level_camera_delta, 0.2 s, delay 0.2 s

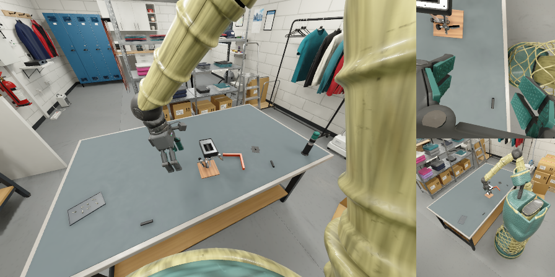R -126 403 384, 23 97 2, 8 0 -100, 98. Base. Head -9 38. Camera 711, 0 62 79, 100 0 0

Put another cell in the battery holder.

R480528476496451509497 B500500500
